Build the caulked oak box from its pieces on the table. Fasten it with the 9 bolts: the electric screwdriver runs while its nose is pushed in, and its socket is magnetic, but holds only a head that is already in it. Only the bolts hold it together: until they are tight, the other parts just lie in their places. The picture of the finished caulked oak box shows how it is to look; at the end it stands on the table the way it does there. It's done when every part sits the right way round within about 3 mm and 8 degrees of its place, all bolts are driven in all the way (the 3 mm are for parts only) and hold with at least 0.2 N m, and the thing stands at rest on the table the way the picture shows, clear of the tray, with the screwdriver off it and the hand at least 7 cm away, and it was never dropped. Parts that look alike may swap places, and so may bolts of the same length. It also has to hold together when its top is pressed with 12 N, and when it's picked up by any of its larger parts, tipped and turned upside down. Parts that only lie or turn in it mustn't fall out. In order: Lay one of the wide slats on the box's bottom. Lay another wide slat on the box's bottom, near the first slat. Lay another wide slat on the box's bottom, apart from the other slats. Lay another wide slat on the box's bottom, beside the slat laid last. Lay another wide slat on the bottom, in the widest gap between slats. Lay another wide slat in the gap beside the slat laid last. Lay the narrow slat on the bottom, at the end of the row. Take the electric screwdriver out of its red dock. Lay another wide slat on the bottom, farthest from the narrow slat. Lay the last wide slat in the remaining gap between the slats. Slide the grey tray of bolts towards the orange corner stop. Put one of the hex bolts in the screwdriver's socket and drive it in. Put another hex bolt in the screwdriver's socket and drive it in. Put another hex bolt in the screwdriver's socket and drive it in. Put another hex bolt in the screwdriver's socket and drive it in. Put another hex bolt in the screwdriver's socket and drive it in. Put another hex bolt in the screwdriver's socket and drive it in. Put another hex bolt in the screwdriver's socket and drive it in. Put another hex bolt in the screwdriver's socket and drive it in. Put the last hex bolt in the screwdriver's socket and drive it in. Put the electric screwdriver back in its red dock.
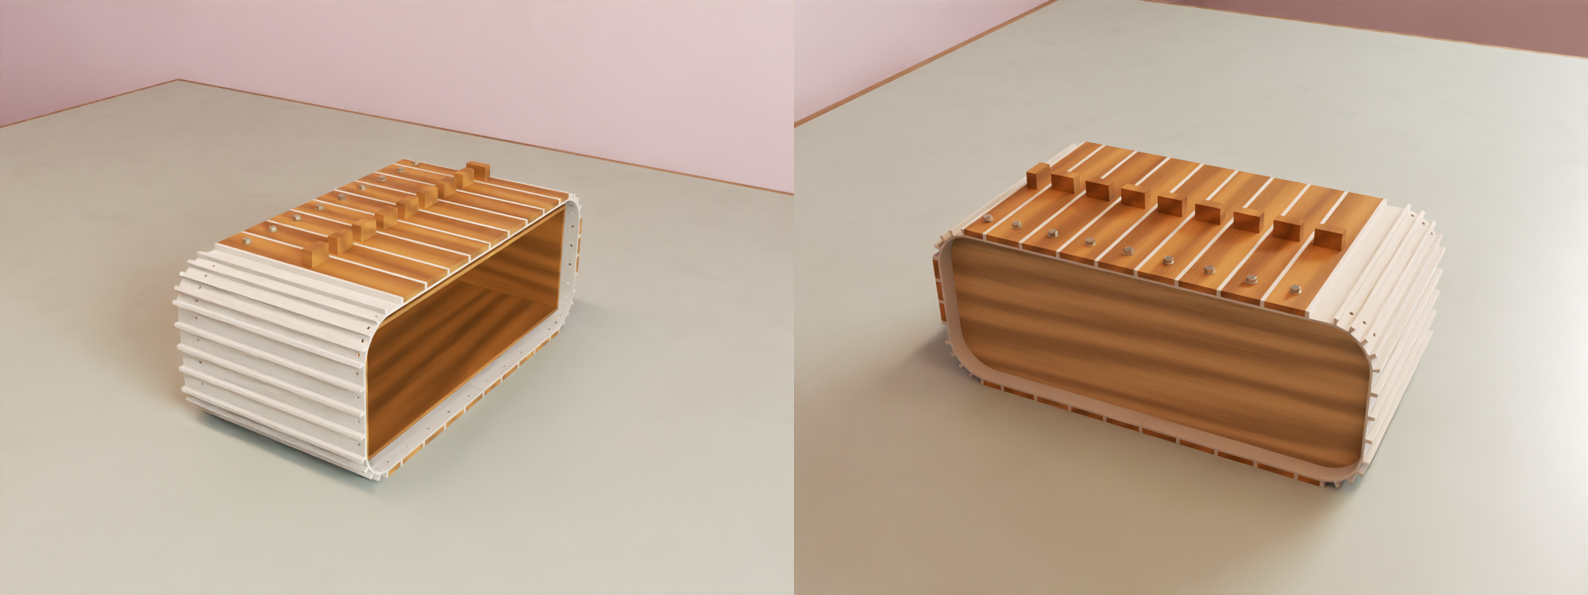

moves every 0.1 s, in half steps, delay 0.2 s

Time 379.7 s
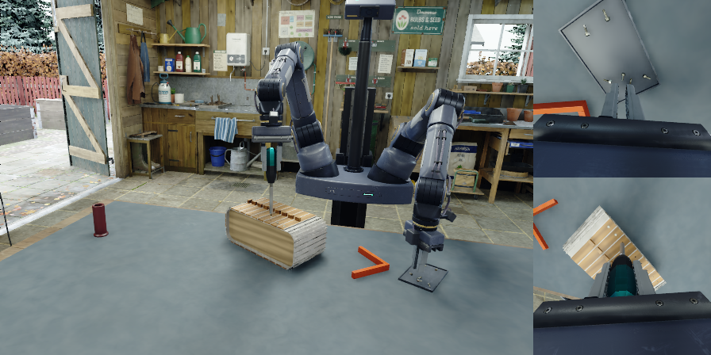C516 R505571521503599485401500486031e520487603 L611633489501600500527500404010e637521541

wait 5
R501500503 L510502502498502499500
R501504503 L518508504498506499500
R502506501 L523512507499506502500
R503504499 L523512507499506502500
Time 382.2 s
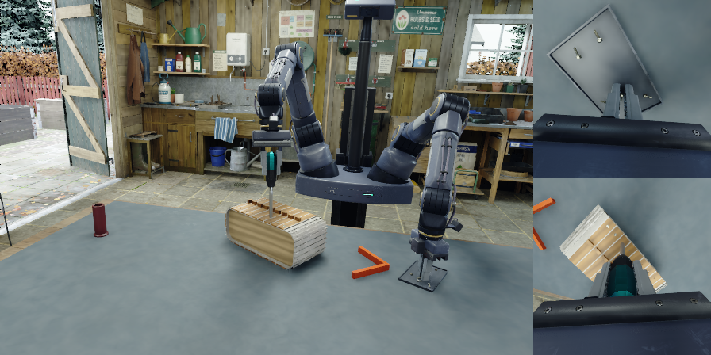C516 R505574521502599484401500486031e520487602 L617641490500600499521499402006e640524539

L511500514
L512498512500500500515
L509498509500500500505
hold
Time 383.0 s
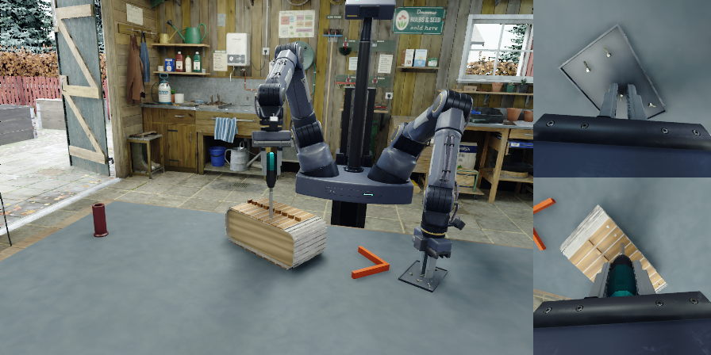C516 R505575521502599484401500486031e520488602 L620641493500600499521499402011e642522540

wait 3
L501498503
L501490503
L501482503500500500503
L489474499
L479468497
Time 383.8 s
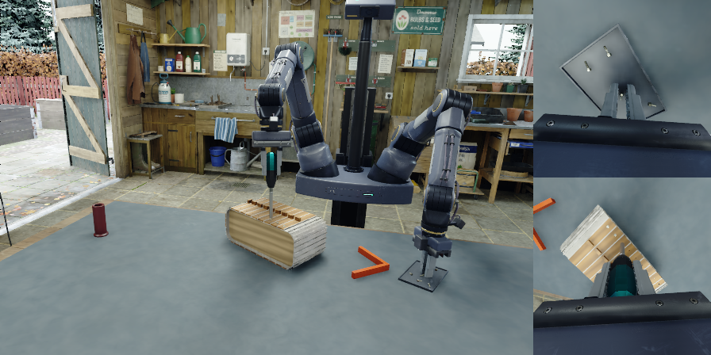C516 R505575521502599484401500486031e520488602 L620639493500600499521499402011e642522540

L475474497
L480486500498500499495
L487494500
L496496500500500500500
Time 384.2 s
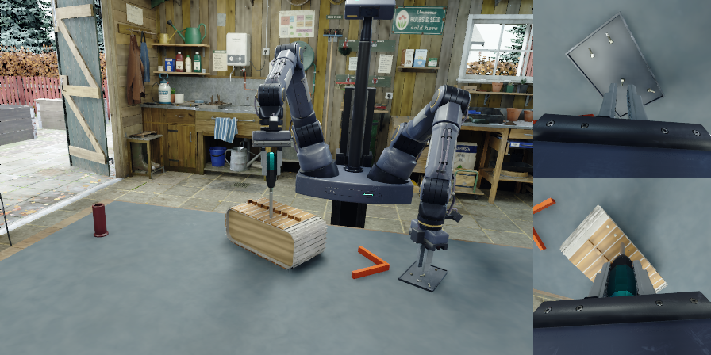C516 R505575521502599484401500486031e520488602 L616634493501600499521499402014e641519542

L502498501500498500505
hold
L501498503500500500500
hold
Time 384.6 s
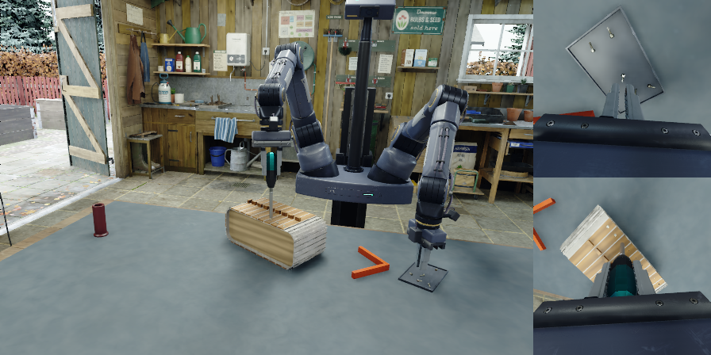C516 R505575521502599484401500486031e520488602 L615634492501600499522499402008e640519542

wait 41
L501500503
R501496498504500500500 L502510501500502500500
R503496493506500501500 L502518501500504500500
R503498488510500502500 L502520501500504500500
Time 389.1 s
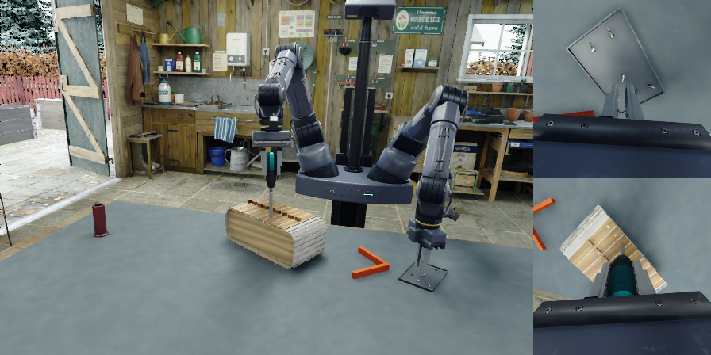C516 R505575521502599484401500486031e520488602 L615634493501600499522499402009e640518542

R505498489510500502500 L500518500
R503498488511500501500 L500516500500502500500
R502498490511500501500 L502510501
R503500493508500502500 L501506503
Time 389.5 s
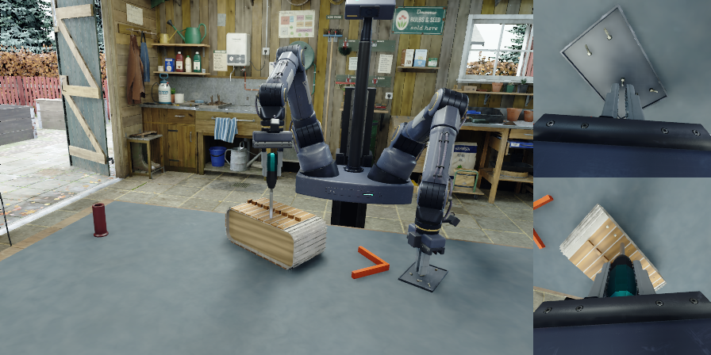C516 R506575518501600491401500486031e521490597 L615638492501600499519499402009e639522541

R503502495506500501500 L501506503
R501502498 L501504503
R502506501 L502504501500500500491
R503506504
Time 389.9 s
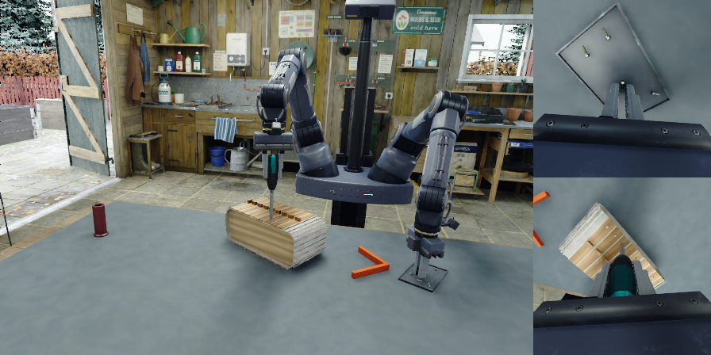C516 R506575516500600497401500486031e522493591 L615640492501600499519499402009e639523540

R501508503
hold
R501506503
R501506503
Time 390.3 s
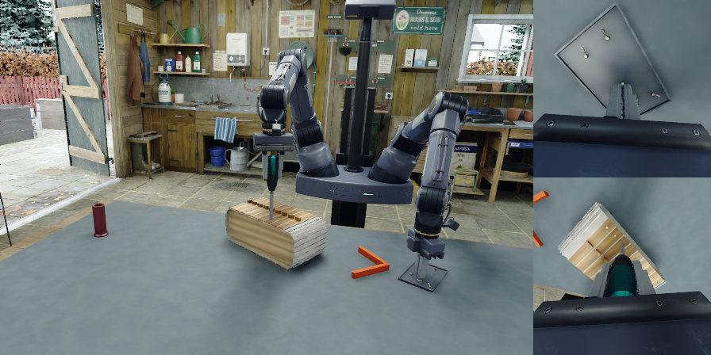C516 R506576516500600498401500486031e522493591 L615641492501600499519499402002e639524540

R502508501
hold
R501506503
hold
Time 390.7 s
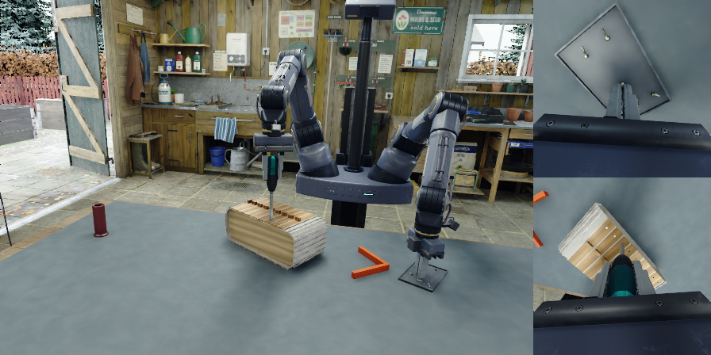C516 R506576516500600498401500486031e522493590 L615641492501600499519499402002e639524540

R501506503
hold
hold
R501506503
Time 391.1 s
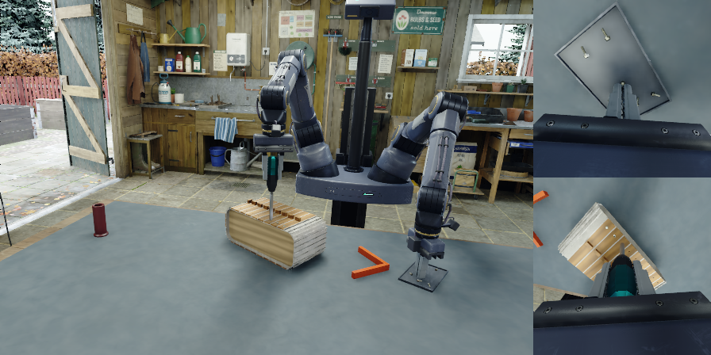C516 R506576516500600498401500486031e522494590 L615641492501600499519499402002e639524540

hold
hold
R501508503
hold
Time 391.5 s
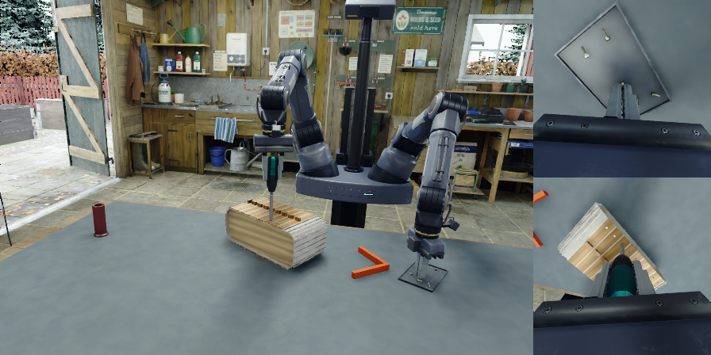C516 R506576516500600498401500486031e522494590 L615641492501600499519499402002e639524540

hold
hold
hold
hold
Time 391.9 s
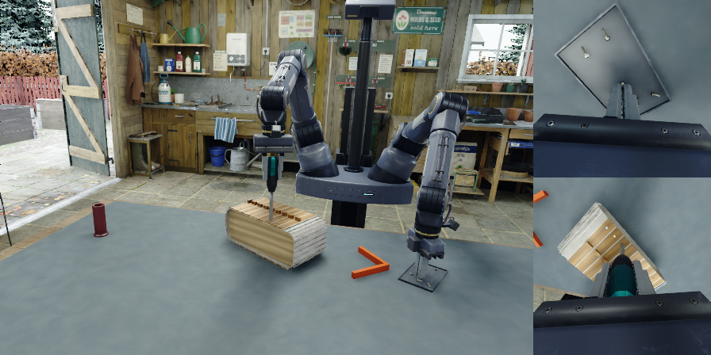C516 R506577516500600498401500486031e522494590 L615641492501600499519499402002e639524540

hold
R503506504
hold
R503508504
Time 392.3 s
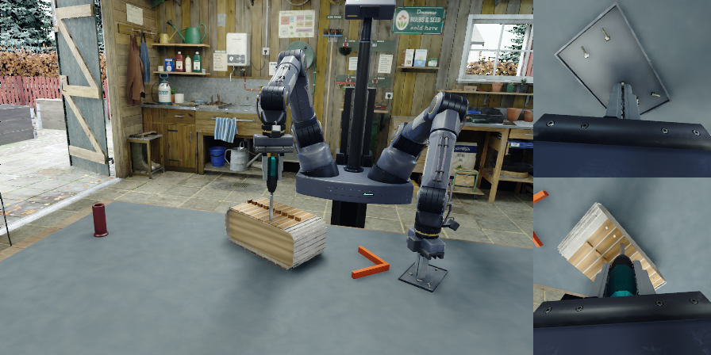C516 R506577516500600498401500486031e522494590 L615641492501600499519499402002e639524540

R501508503
hold
hold
hold
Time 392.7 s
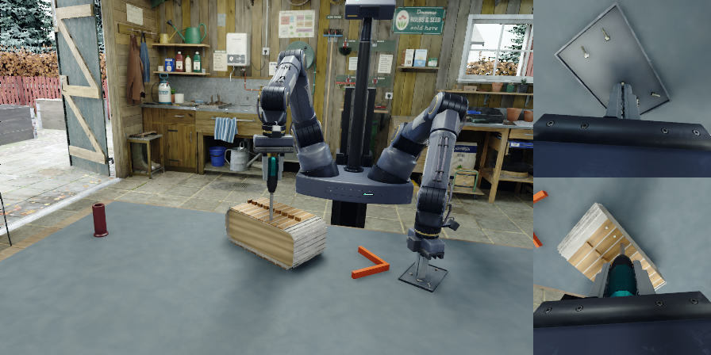C516 R506577516500600498401500486031e522494590 L615641492501600499519499402002e639524540

hold
hold
hold
hold
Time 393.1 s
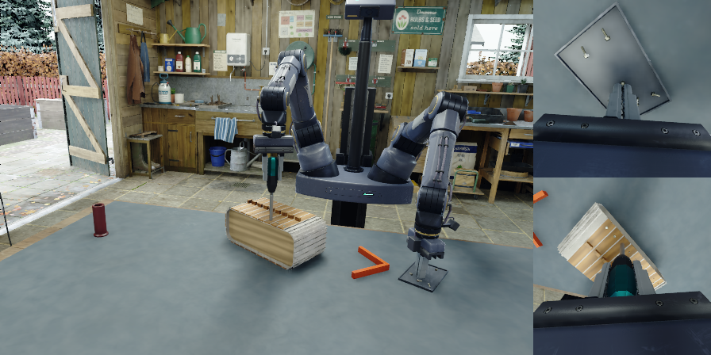C516 R506577516500600498401500486031e522494590 L615641492501600499519499402002e639524540

hold
hold
hold
hold
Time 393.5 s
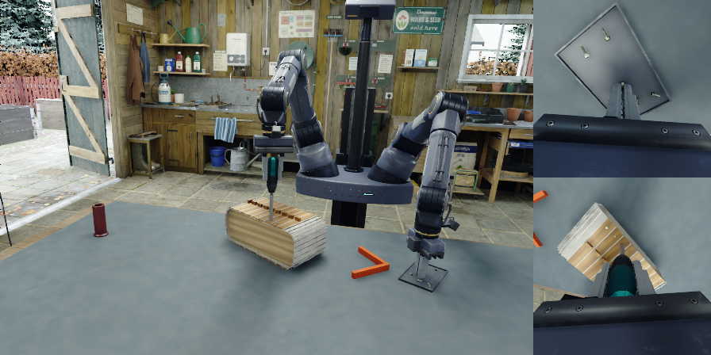C516 R506577516500600498401500486031e522494590 L615641492501600499519499402002e639524540

hold
hold
hold
R501506503
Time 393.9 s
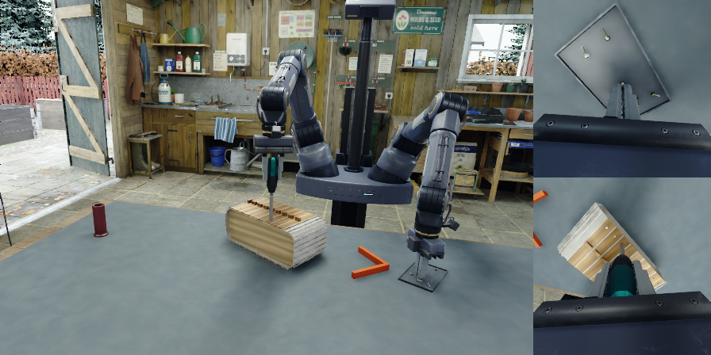C516 R506577516500600498401500486031e522494590 L615641492501600499519499402002e639524540

hold
hold
hold
hold
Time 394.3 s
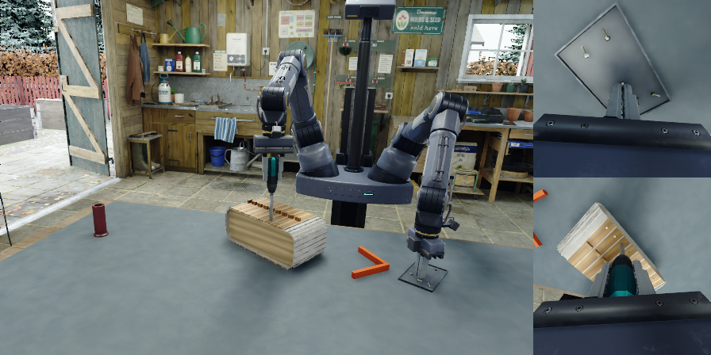C516 R506577516500600498401500484031e522494590 L615641492501600499519499402002e639524540

hold
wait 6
L499496502
L501490503
L501478503
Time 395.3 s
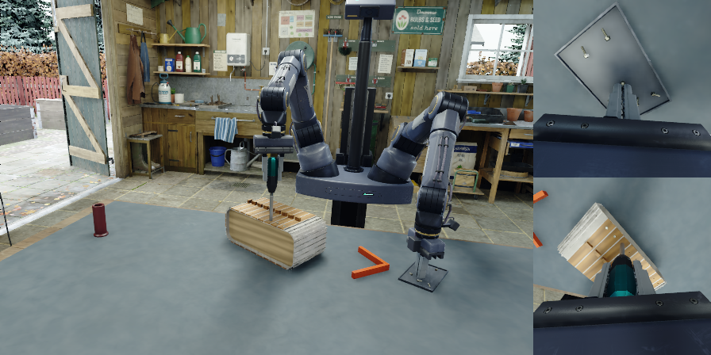C516 R506577516500600498401500486031e522494590 L615641492501600499519499402002e639524540

L499470502500498500500
L486460507500486500500
L470450512501470498500
L459454516502452496500
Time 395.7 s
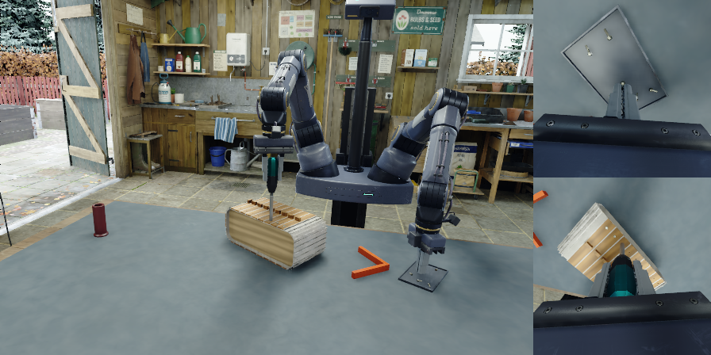C516 R506577516500600498401500486031e522494590 L614635493501600499523499403002e639519542

L456466519503436493500
L459476521507430490500e435494516
L462482520510430489500
L462484520511430490500
